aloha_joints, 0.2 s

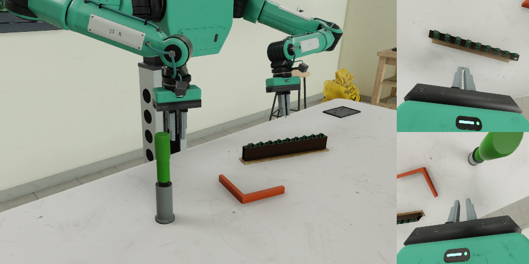R joints 102 69 -119 112 87 -72 -117, 505 -399 171, 0 0 -100, -36 -93 0, 15. L joints 66 37 -90 122 51 -81 70, 482 83 122, 27 -11 -96, -29 -96 3, 6. Torso joints 676. Base. Camera 1161 -896 500, -70 61 -36, 65 76 0
[1.158, 0.643, -1.569, 2.127, 0.886, -1.405, 1.227, 0.05, 1.778, 1.209, -2.081, 1.953, 1.515, -1.249, -2.038, 0.14, 0.676, 0.000, 0.000, 0.000]

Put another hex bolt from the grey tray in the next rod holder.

[1.134, 0.519, -1.597, 2.107, 0.730, -1.415, 1.310, 0.00, 1.782, 1.211, -2.080, 1.955, 1.518, -1.254, -2.039, 0.14, 0.674, 0.000, 0.000, 0.000]
